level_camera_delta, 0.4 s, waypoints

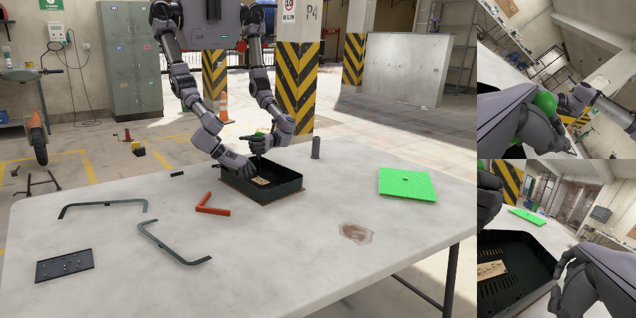R 21 553 1203, 28 95 12, 90 -22 -38, 1, tips 16 35 108, 22 58 109, 5 44 74, -11 40 66, -27 38 59. L 18 449 1361, -99 -5 -12, -12 7 99, 3, tips 16 -21 127, 19 -33 115, 5 -43 77, -11 -39 75, -26 -36 72. Base. Camera 641, 0 37 93, 100 1 0

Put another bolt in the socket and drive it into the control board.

R500500500500500500499t500500500i500500500m500500500r500500500l500500500 L501503500500500500497t500496500i500502499m500500497r500499491l499499487 B500500500
